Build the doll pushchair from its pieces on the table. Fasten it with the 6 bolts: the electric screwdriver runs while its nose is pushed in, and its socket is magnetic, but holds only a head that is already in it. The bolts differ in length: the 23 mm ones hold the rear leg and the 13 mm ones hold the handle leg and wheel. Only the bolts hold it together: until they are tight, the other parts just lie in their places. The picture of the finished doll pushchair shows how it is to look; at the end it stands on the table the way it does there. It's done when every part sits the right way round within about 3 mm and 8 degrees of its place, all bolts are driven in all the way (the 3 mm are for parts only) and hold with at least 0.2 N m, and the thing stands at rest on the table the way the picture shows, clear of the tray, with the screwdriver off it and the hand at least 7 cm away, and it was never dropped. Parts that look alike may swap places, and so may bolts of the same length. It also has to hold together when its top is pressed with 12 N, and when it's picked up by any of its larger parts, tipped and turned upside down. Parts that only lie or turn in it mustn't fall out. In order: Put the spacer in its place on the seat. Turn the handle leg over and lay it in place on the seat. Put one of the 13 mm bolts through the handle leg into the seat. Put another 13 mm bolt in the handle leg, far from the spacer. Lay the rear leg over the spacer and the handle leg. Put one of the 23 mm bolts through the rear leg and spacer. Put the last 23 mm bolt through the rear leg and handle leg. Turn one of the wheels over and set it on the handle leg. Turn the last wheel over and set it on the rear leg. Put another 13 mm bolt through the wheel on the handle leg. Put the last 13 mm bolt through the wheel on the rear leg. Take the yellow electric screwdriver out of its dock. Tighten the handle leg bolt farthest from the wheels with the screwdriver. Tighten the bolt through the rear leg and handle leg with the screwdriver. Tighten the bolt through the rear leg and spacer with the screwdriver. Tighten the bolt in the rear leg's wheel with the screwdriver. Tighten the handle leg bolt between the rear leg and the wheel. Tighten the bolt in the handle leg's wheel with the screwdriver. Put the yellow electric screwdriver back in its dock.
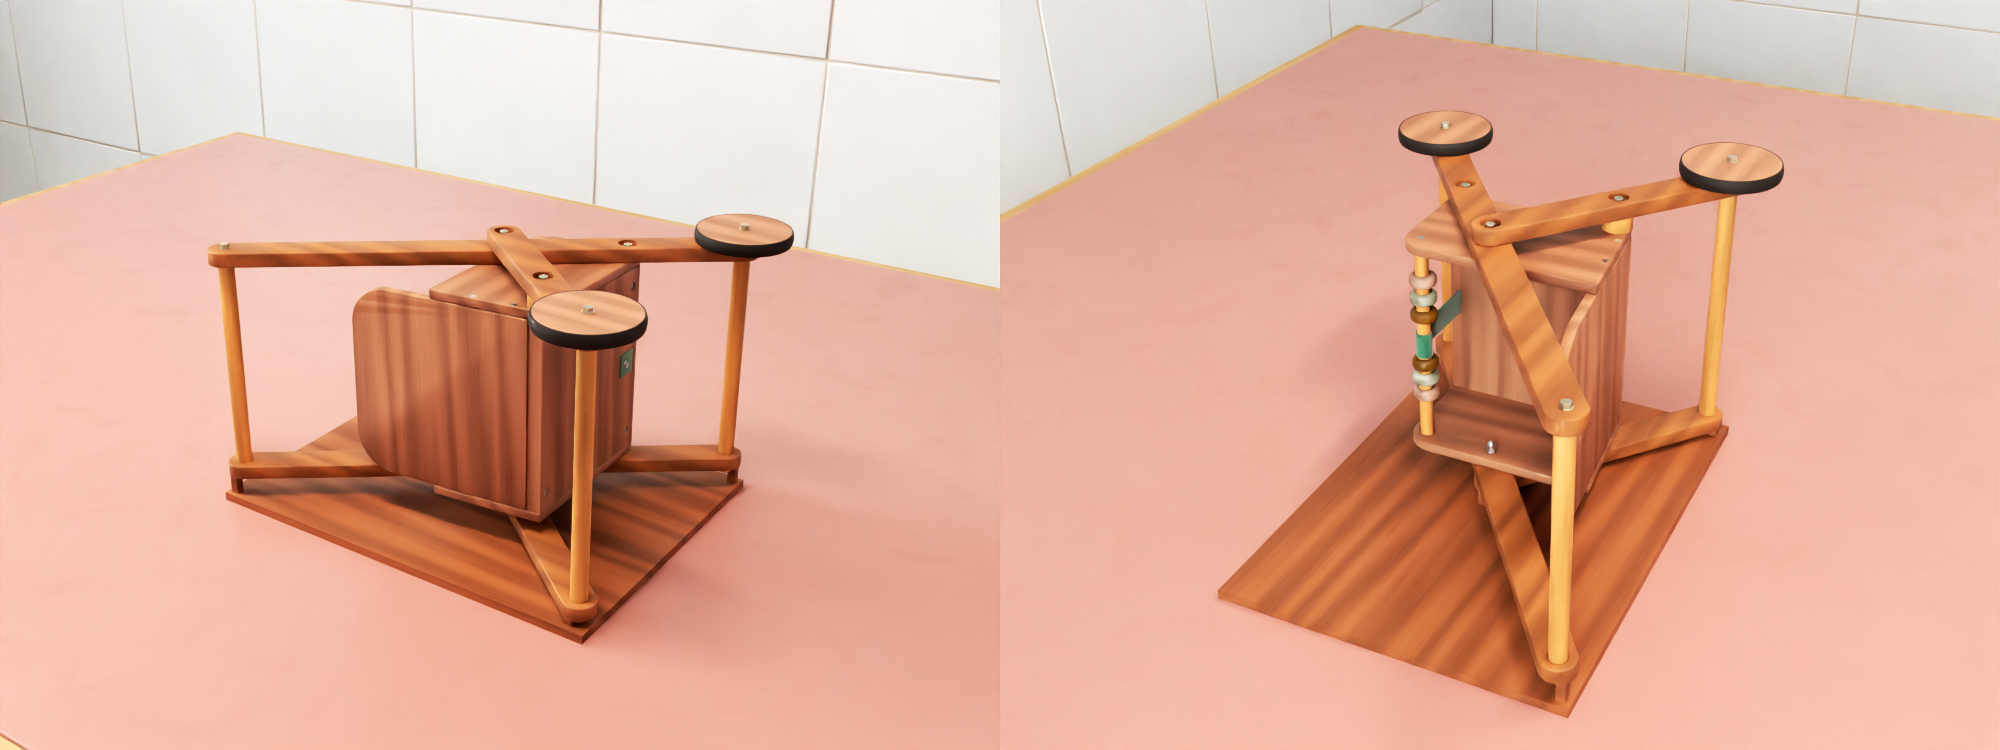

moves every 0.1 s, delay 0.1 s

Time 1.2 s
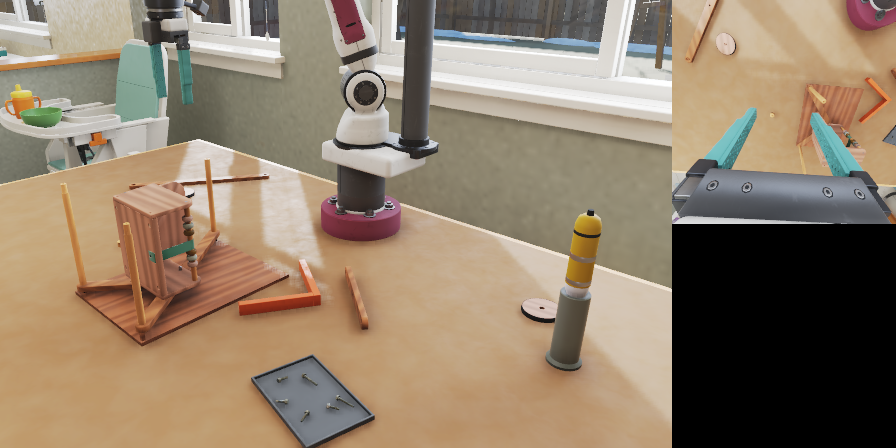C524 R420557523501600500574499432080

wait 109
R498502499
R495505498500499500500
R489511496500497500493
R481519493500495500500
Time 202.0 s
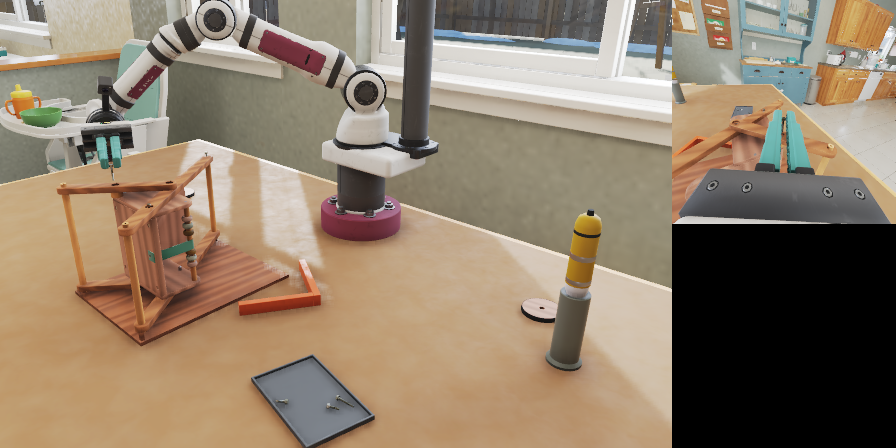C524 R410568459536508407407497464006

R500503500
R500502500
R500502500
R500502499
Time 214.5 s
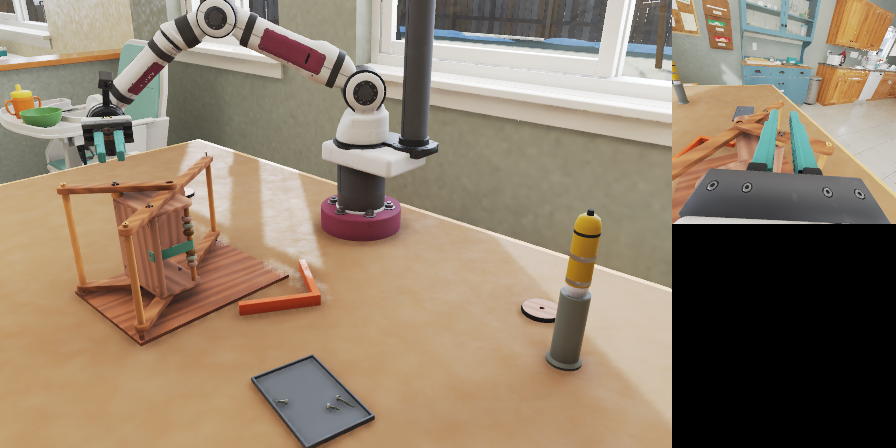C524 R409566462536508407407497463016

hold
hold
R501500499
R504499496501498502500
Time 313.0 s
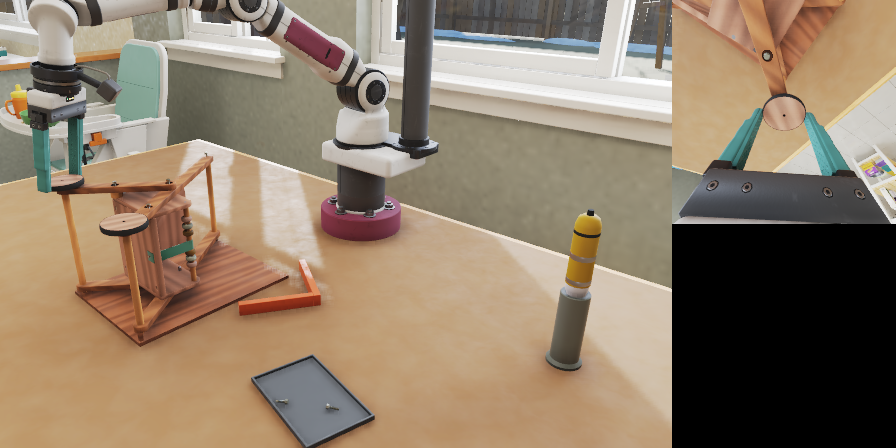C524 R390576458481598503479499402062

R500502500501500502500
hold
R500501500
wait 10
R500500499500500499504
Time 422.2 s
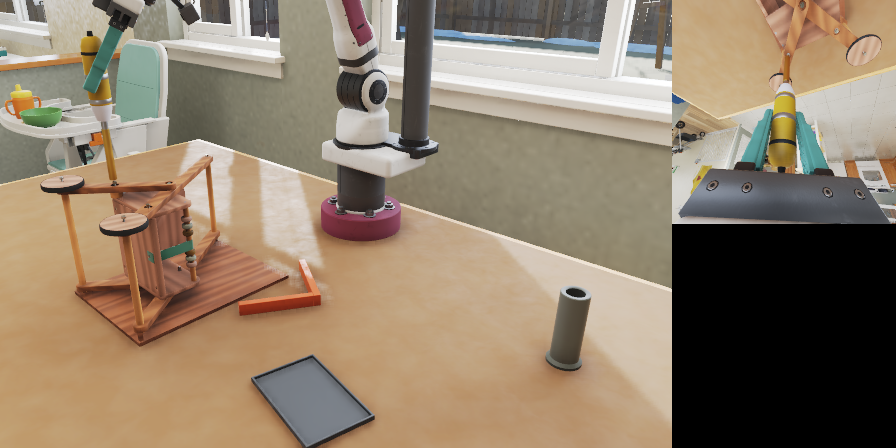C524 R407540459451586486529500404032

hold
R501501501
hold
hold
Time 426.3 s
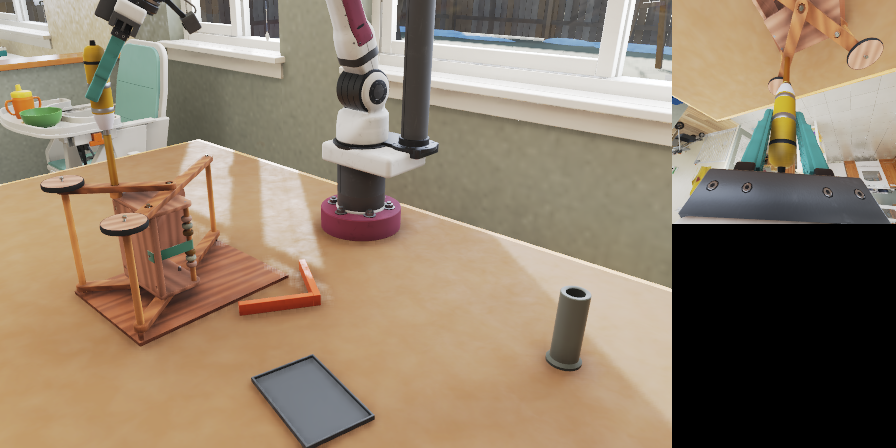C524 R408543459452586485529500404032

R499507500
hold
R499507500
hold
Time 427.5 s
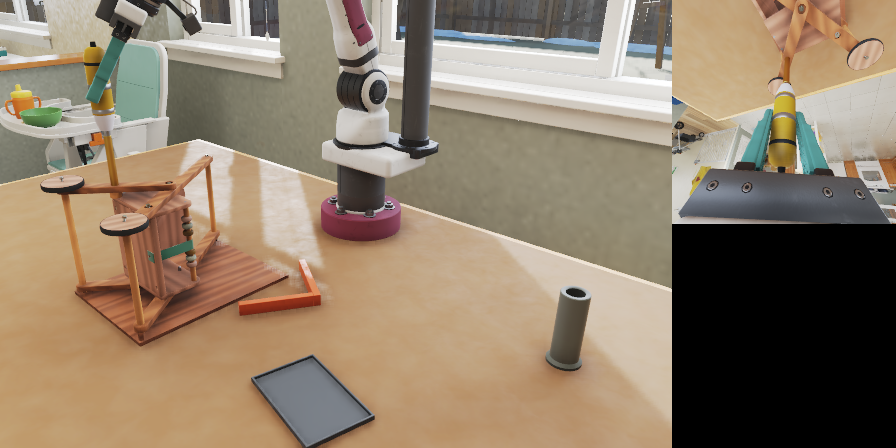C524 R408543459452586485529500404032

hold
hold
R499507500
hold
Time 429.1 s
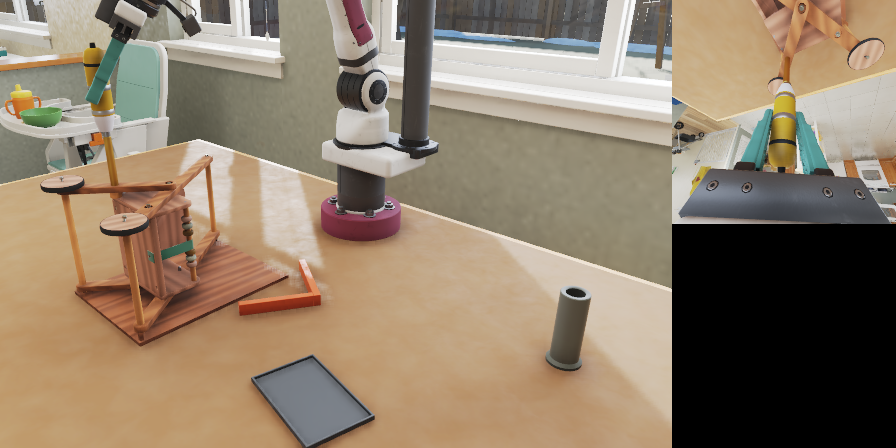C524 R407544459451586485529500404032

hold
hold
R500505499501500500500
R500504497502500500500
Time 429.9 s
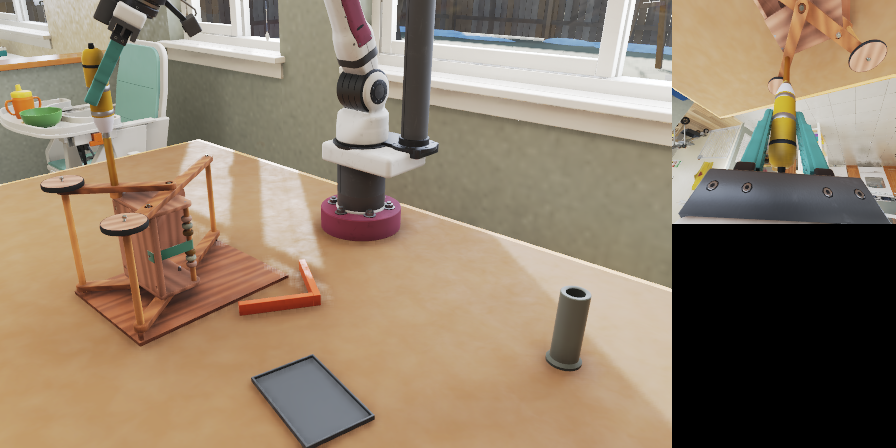C524 R408544456449586493529509405032

R503505487510500502500
R504505487510499502500
R505505487510499503500
R505506487510500502500
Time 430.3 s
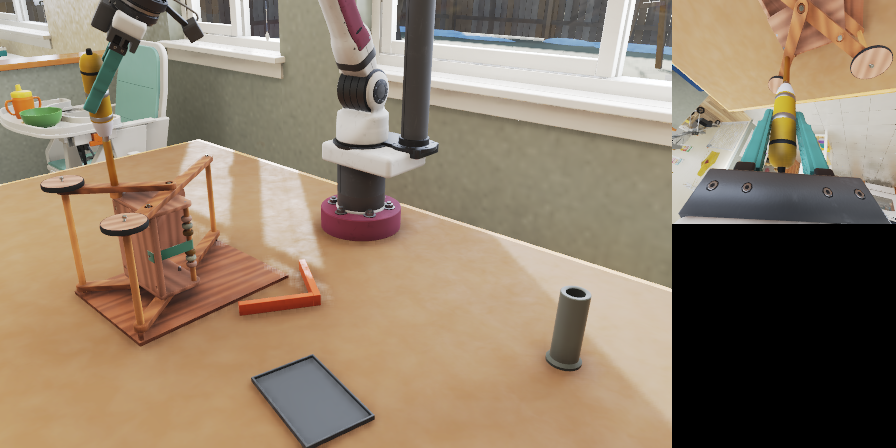C524 R410544451445583507528526407032

R504506487510500502500
R504507488509500502500
R503505491506500501500
R501501495504499500500
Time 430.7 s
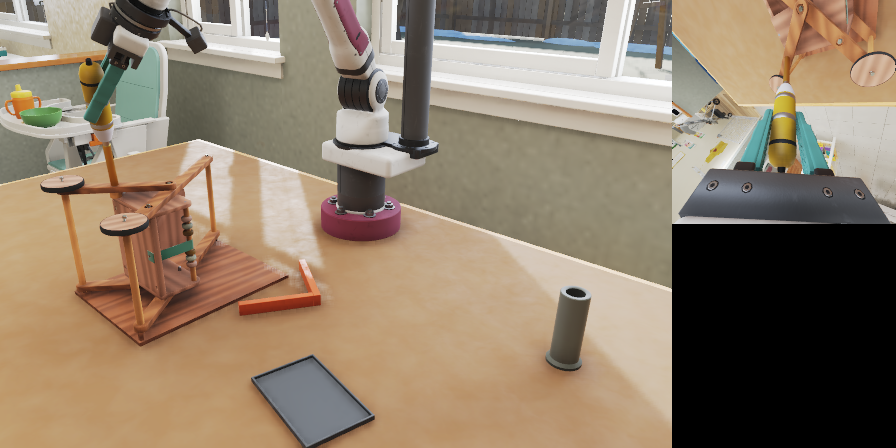C524 R411546446442579519526540412032

R499497498
R498493500499500498500
R493486503497500497500
R487482506495499495500
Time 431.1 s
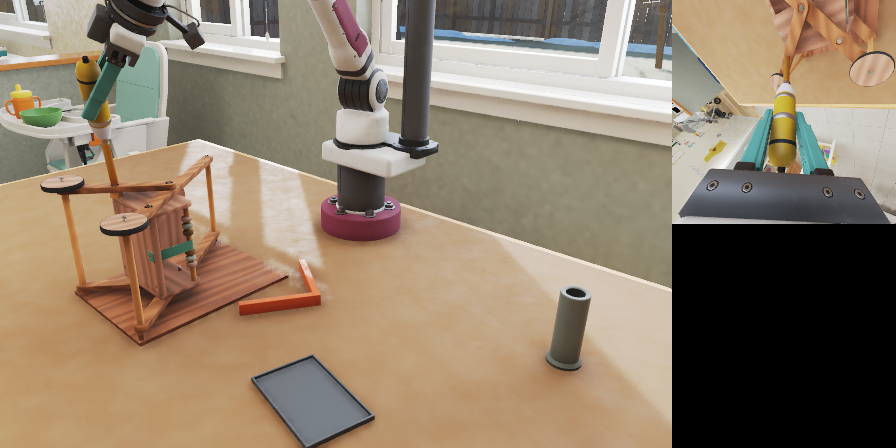C524 R410542447445582517528537411032

R480480508492498494500
R473480510488497493500
R468483512486496494500
R465486513484496496500
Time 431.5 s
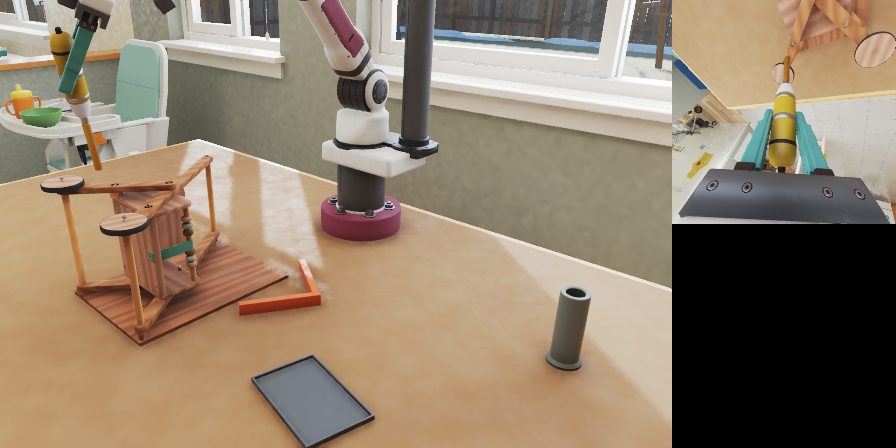C524 R400535450453588502534520408032

R468490513485497499500
R473494513487497501500
R480499510490498502500
R488504507494499502500
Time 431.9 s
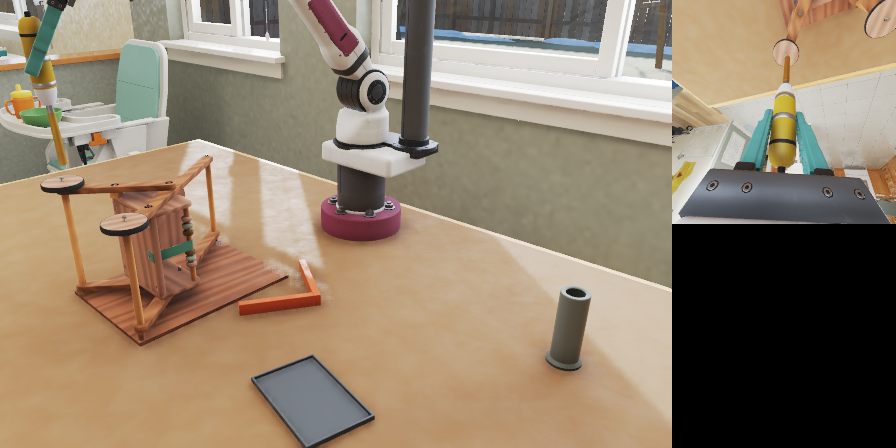C524 R388533455454587483539502408032

R495505504497500501500
R499504502
R500503501
hold
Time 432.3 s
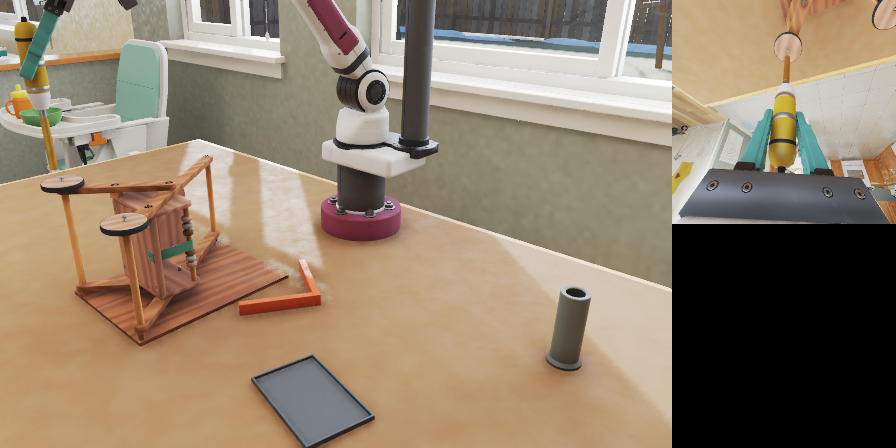C524 R386535456454586480539500408032

hold
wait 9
R501500500
R502501500
R503502501
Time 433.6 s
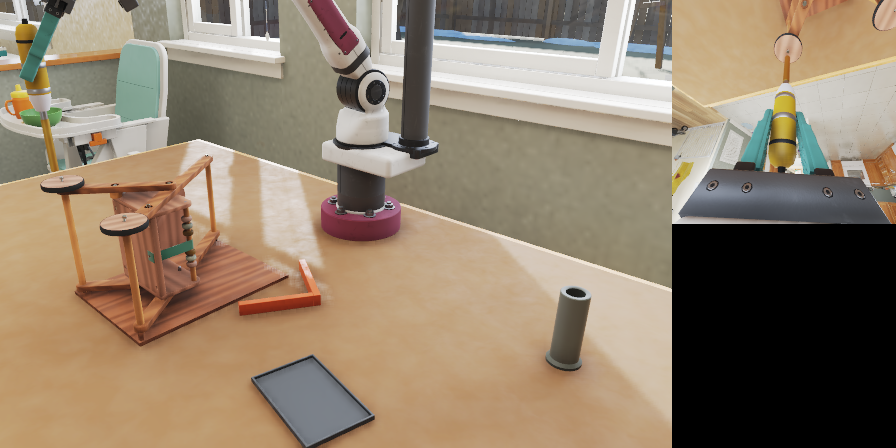C524 R387536456454586480539500408032

R504503502
R504503502500500499500
R502503501
R500502501
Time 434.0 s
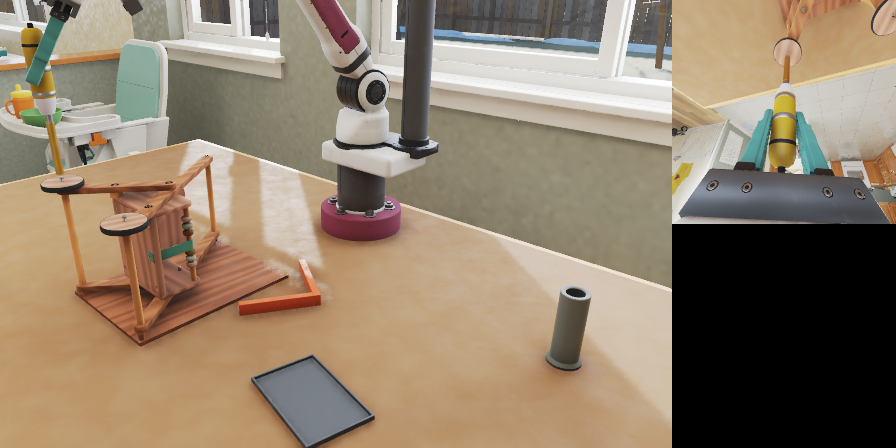C524 R388537457454587480539499408032

R499501501
R500502501
R501502500
R501502500
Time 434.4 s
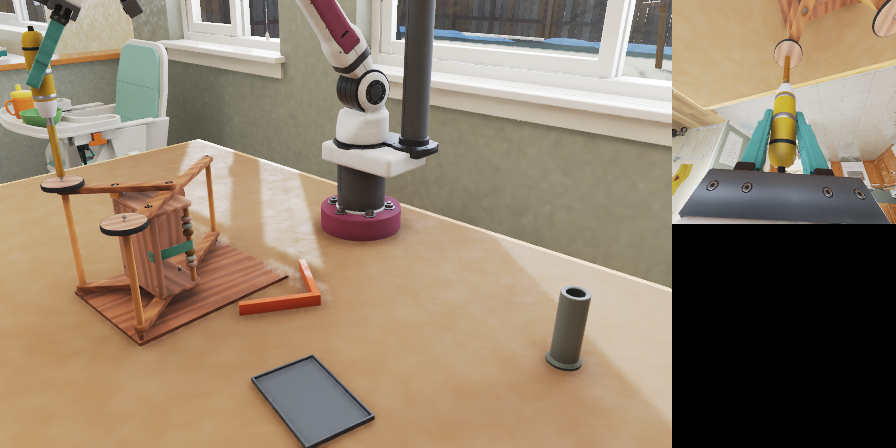C524 R388538457454587480539499408032

hold
R500502500
hold
hold
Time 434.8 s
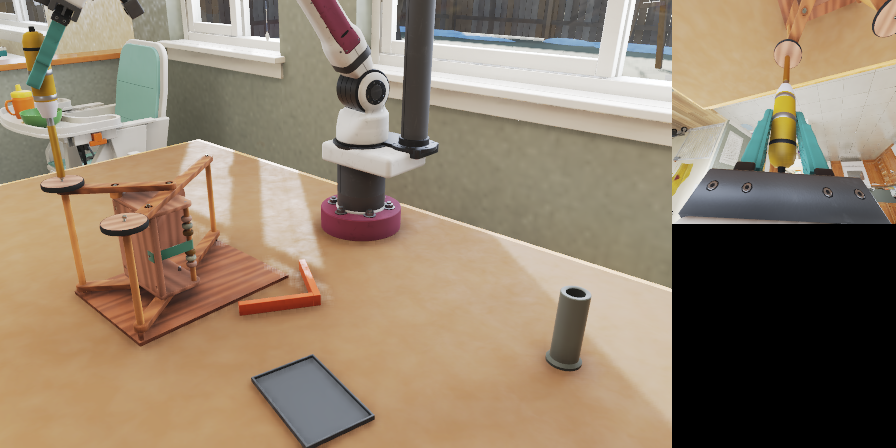C524 R388538457454587480539499408032

hold
hold
hold
R499502500
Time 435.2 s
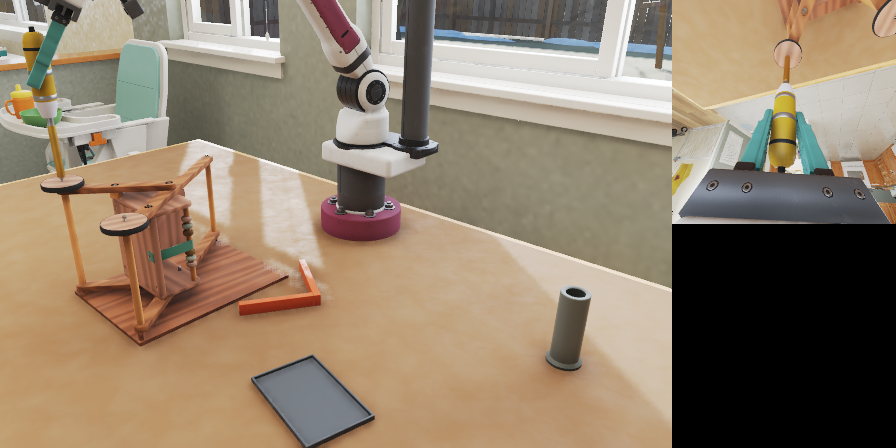C524 R388538457454587480539499408032

R499503500
hold
R500504500
R501504499
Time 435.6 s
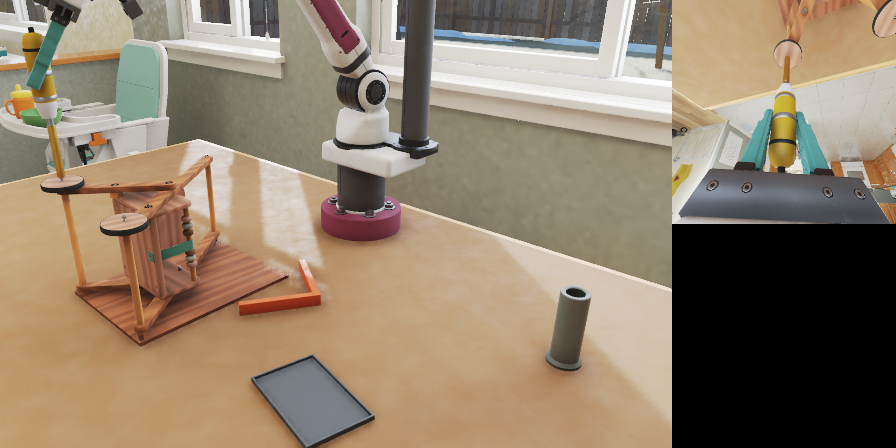C524 R388538457454587480539499408032

R501505499501500500500
R500505499
R500506500
R500505500
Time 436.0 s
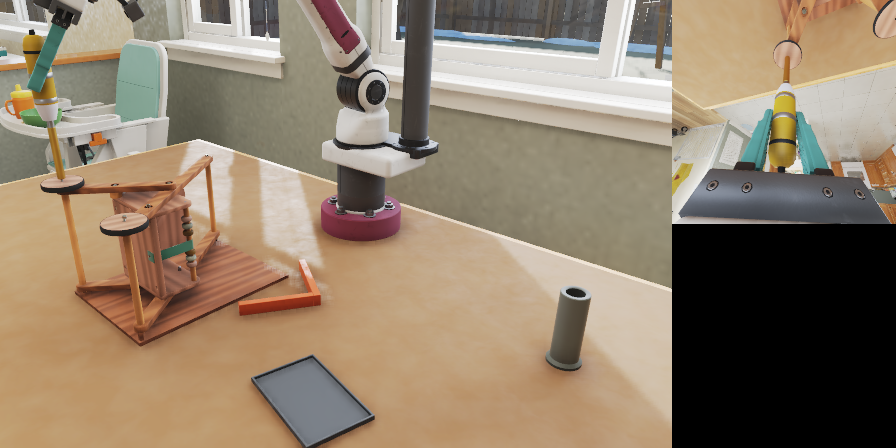C524 R388539457454587481539500408032

R499505500
R499506500
R499506500
hold
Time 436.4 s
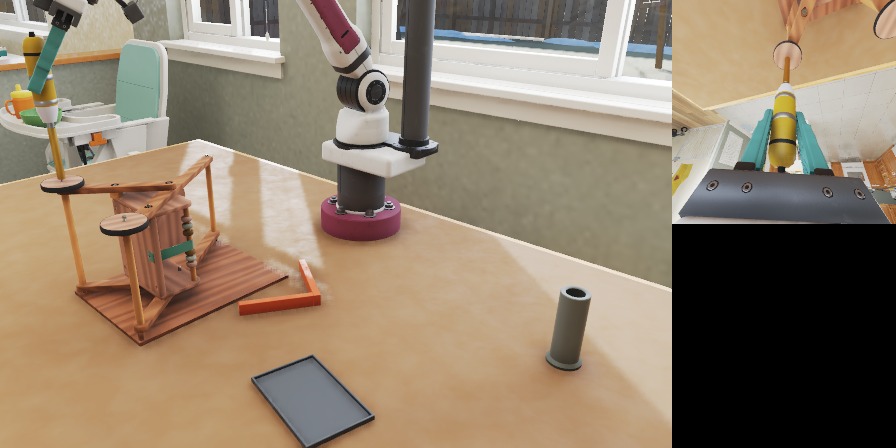C524 R388540457454587481539500408032

hold
hold
hold
R500505501
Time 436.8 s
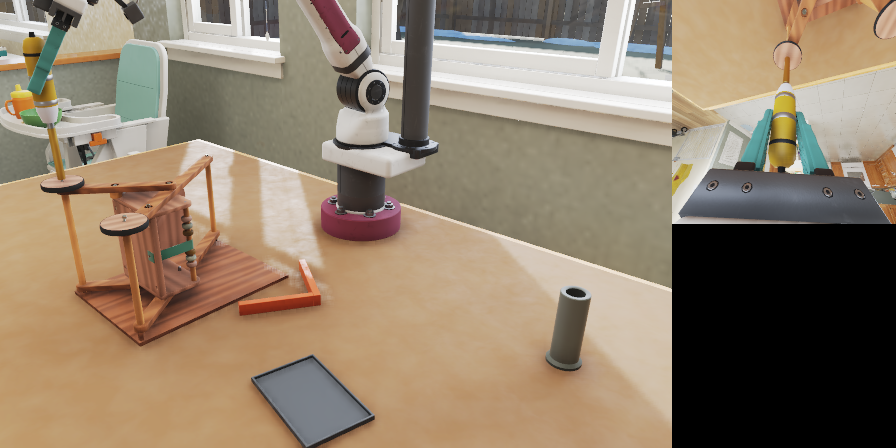C524 R388540457454587481539500408032

hold
R500505500
R500506500
hold
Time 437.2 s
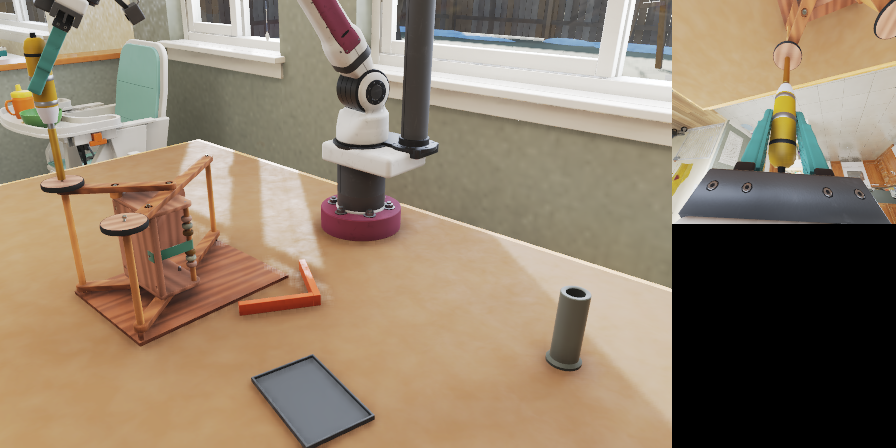C524 R388540457454586480539500408032

hold
hold
R499506500
R499507500
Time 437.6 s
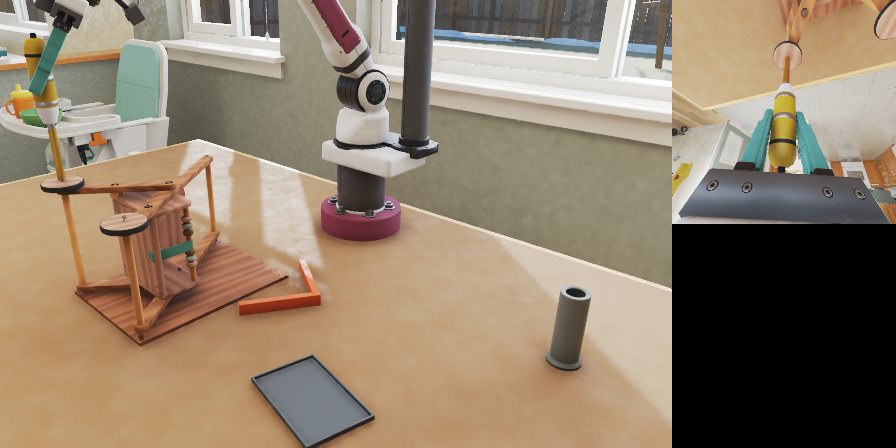C524 R388540457454587480539500408032

hold
hold
R499507500
hold
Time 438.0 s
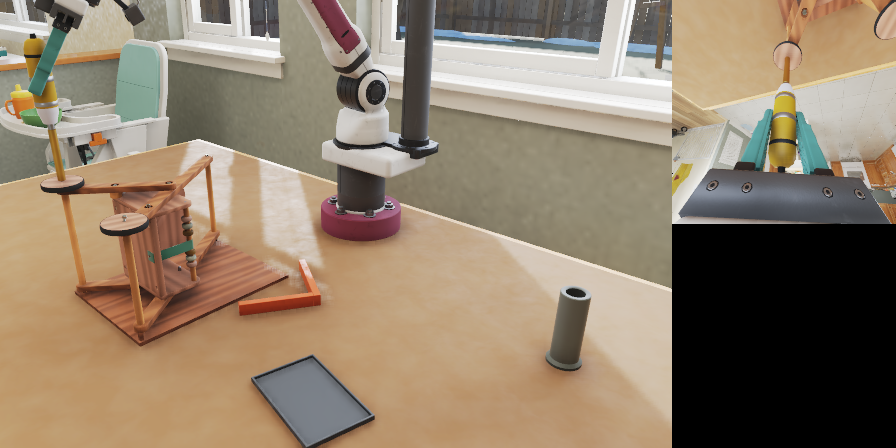C524 R388540457454587480539500408032

R499507500
R499508500
hold
hold
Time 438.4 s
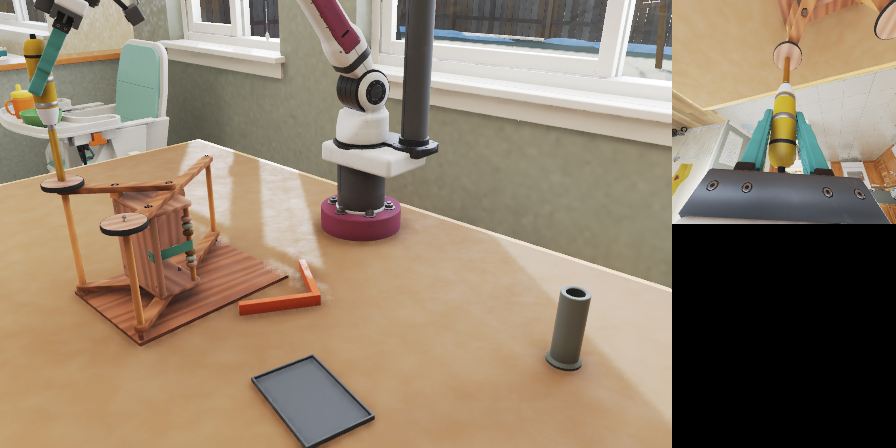C524 R388540457454587480539500408032

hold
R500508500
hold
hold
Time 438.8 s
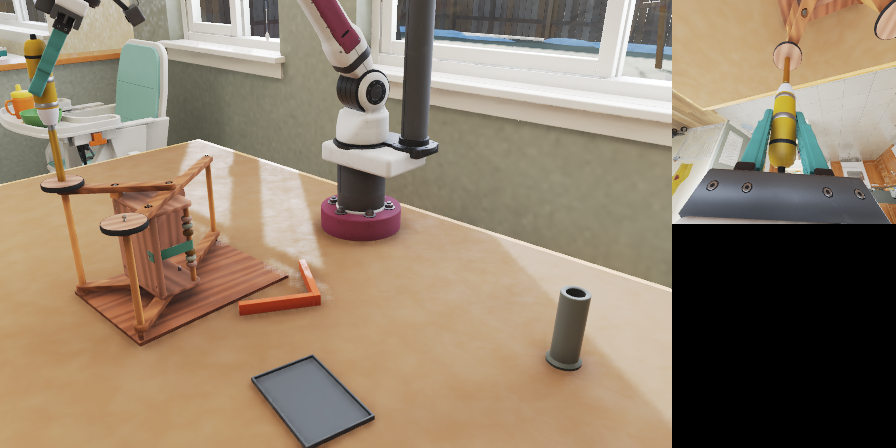C524 R388541457454586480539500408032

hold
hold
hold
hold
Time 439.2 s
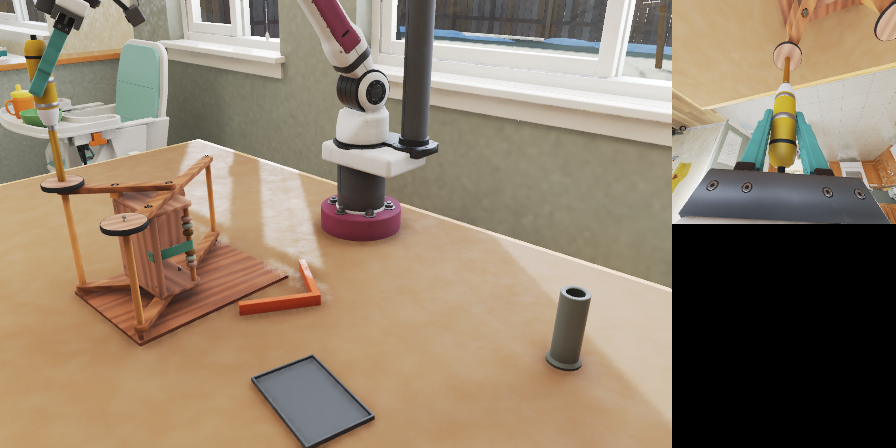C524 R388541457454586480539500408032

hold
hold
hold
hold
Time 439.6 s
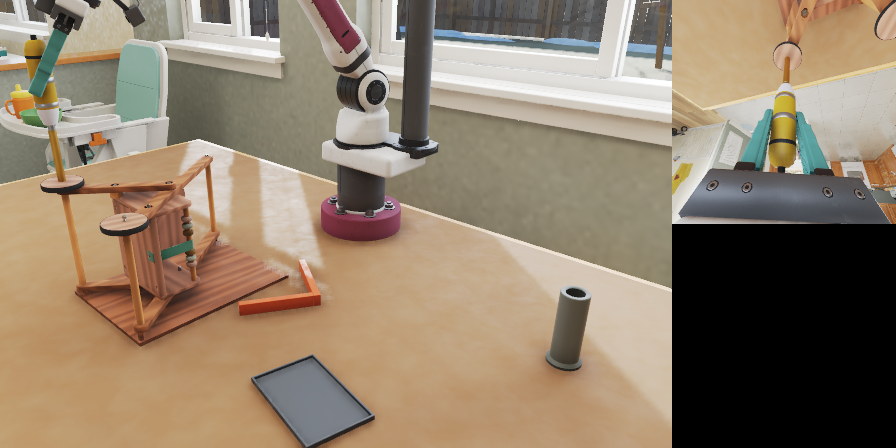C524 R388541457454586480539500408032

R499507500
R499506501499500499500
R498504503498500498500
R497504506495500497500
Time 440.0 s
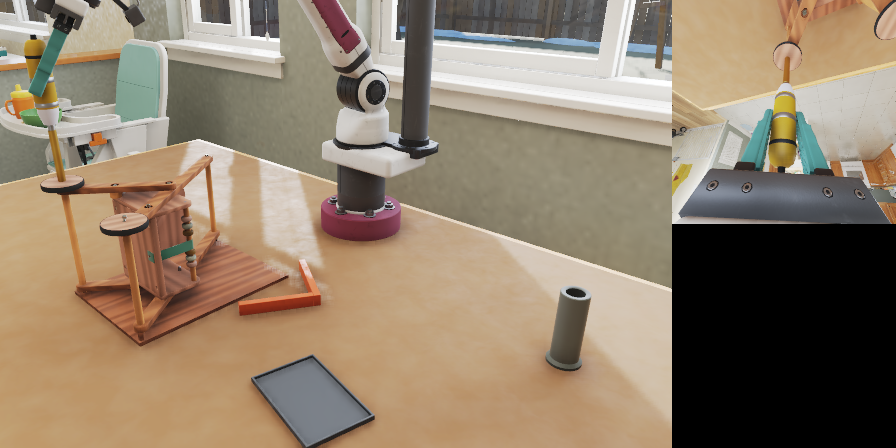C524 R388541457455587479539498408032

R496504509493500497500
R496504511492501496500
R495505511491501496500
R495506512491501496500
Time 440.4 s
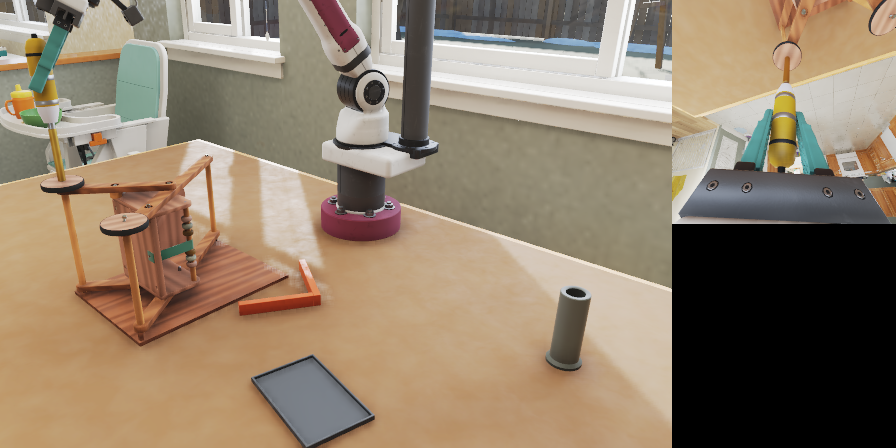C524 R386541461459585468539484409032

R496506513490501496500
R496506513490500496500
R495507512491500495500
R495507511492501495500
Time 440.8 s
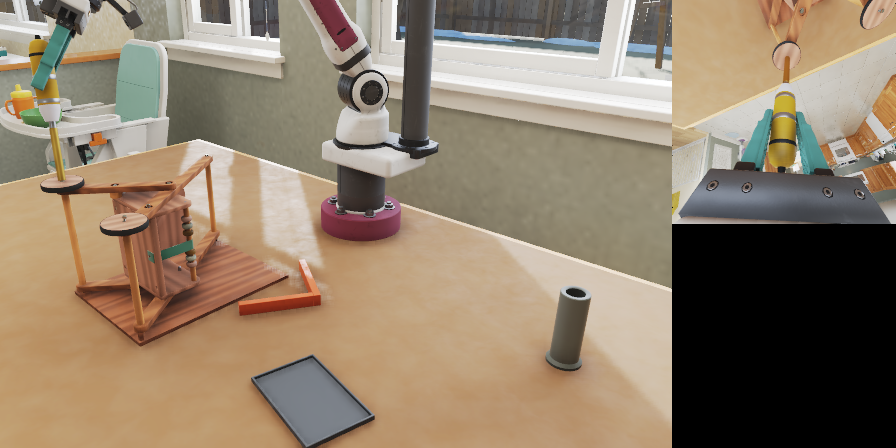C524 R384542467465581453537466414032

R497506510492501496500
R498503507495500497500
R499499503
R502494498501499499500
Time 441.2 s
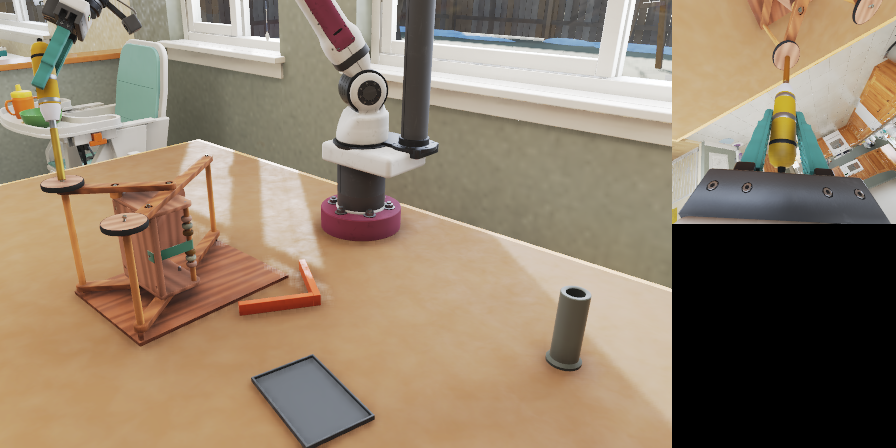C524 R383542470467579448536459416032

R505489494501498500500
R512486488502495501500
R517487482504492503500
R523488475506489504500
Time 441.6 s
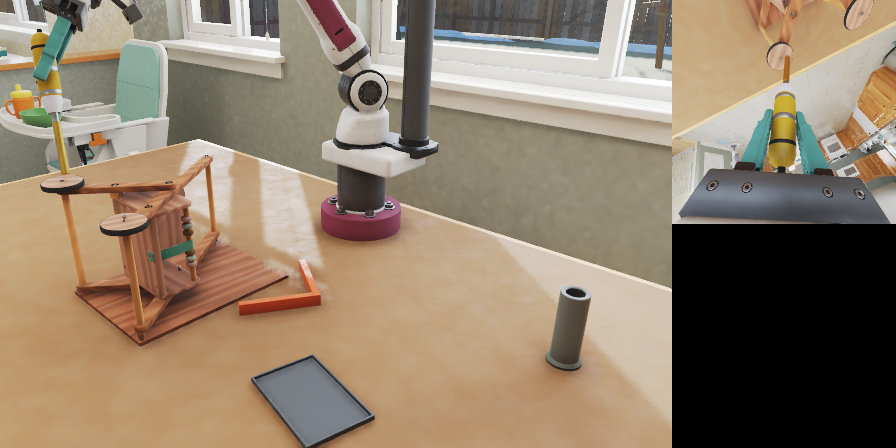C524 R387538465469580449542464417032

R528489471507487504500
R533490470508486505500
R535492470508485505500
R537495472507485505500
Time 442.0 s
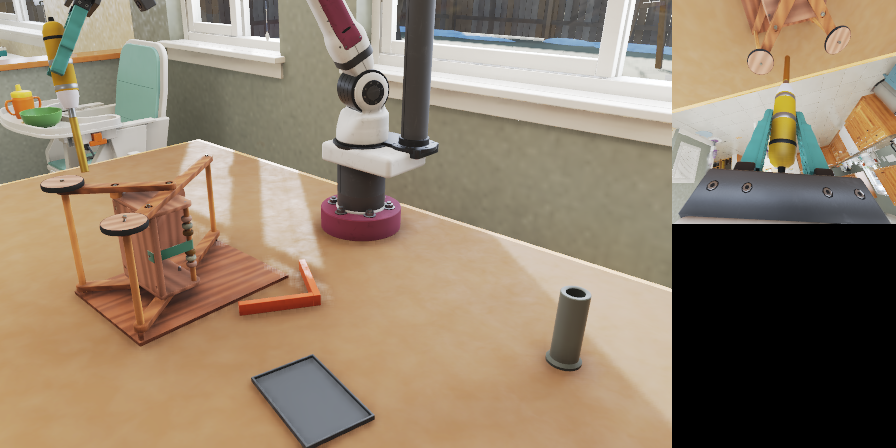C524 R401534453472584453560477423032

R538499475507485506500
R540502476507484507500
R540506477507484506500
R535509481506486505500
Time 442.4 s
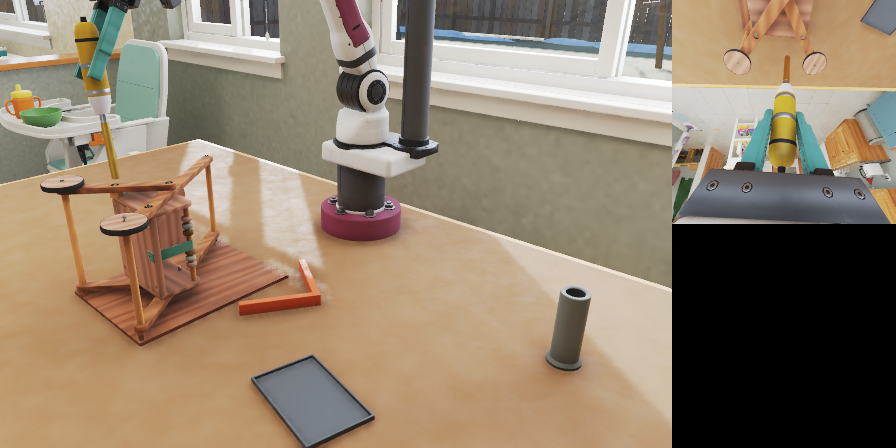C524 R417535443474586456578492437032

R527512485505489505500
R518511491503492503500
R511510496501495501500
R505507499
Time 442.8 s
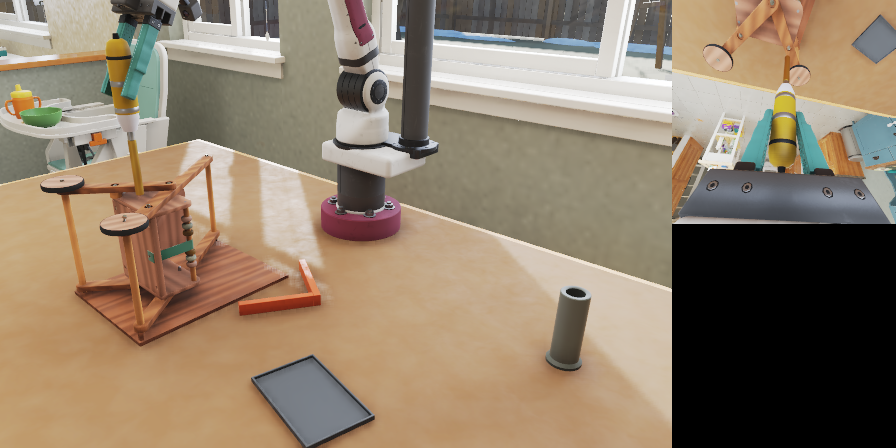C524 R426540438474587457585499447032

R501504499
hold
R499500500500500501500
hold
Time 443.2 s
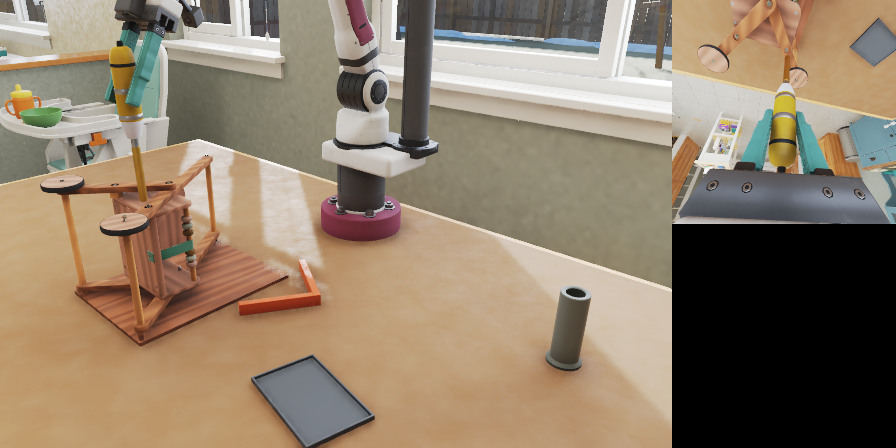C524 R426541438474587457585500448032

hold
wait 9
R501499501
R501500502
R502501503
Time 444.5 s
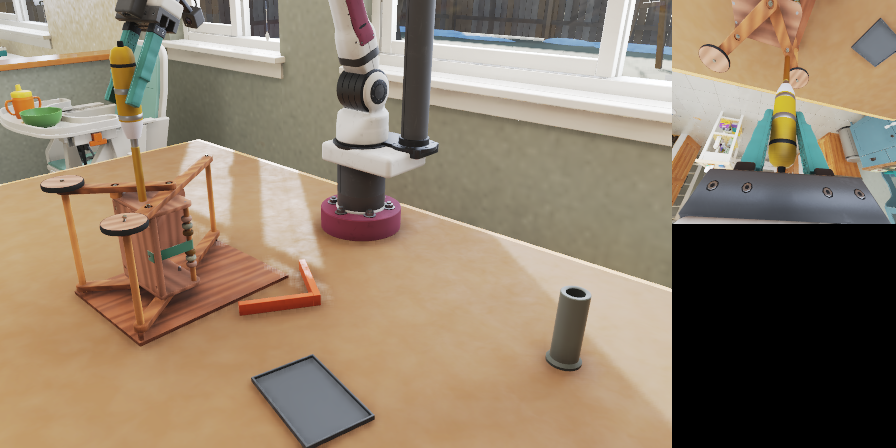C524 R426541439474587457585500448032

R502502504
R502502505
R501502504
R501502502
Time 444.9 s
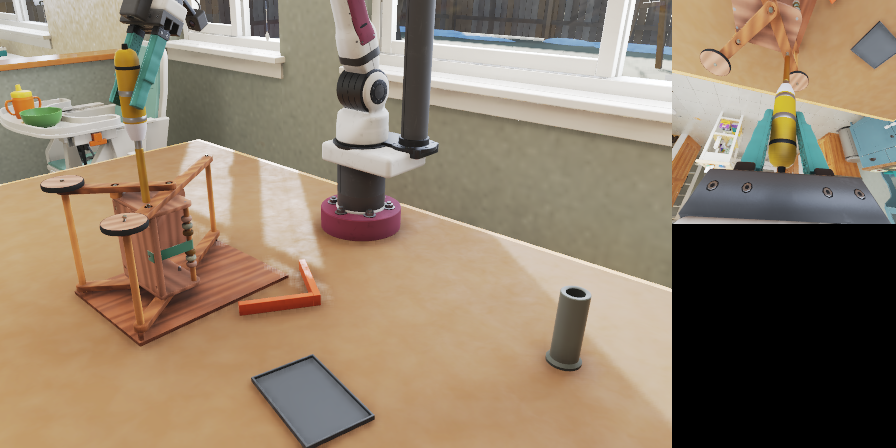C524 R427542440474586457585500448032

hold
R500501500
R500501501
R500501501
